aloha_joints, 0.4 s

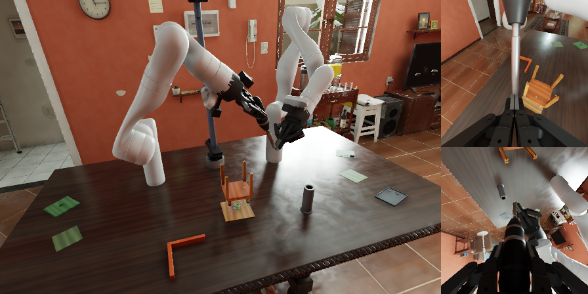R joints 1 77 -150 66 81 104 176, 500 29 453, -12 75 -66, -96 9 27, 36. L joints -31 10 -28 124 -67 48 117, 452 138 300, 34 -72 -61, -90 -43 1, 0. Camera 1140 -254 665, -87 22 -43, 27 96 -5
[-0.540, 0.174, -0.492, 2.172, -1.175, 0.832, 2.047, 0.00, 0.019, 1.352, -2.622, 1.156, 1.410, 1.821, 3.068, 0.42]

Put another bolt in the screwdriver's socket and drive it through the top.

[-0.537, 0.176, -0.494, 2.173, -1.178, 0.827, 2.050, 0.18, 0.018, 1.356, -2.625, 1.161, 1.409, 1.814, 3.063, 0.00]
